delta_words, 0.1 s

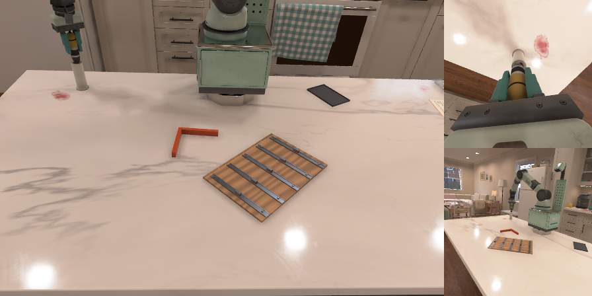R -521 489 1162, -1 100 0, -77 -1 -64, 31. Camera 649, 3 62 78, 100 -4 0

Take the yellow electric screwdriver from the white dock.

R left 2 up 27 tipaway 0 close 31
